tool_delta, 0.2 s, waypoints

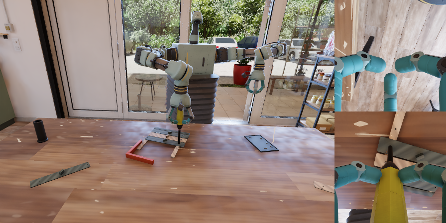R 66 383 788, 2 100 4, -84 -1 54, 25, tips 0 -21 131, 17 9 131, -18 12 131. L 550 338 1134, 0 100 -1, -64 0 76, 15, tips 0 15 132, 13 -8 133, -14 -8 133. Base. Camera 511, 1 38 92, 100 -2 0

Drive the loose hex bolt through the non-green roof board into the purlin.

R501500500499501500485t500511494i485492490m515490490 L502499500501499499500t500500500i500499500m500500499 B499501500
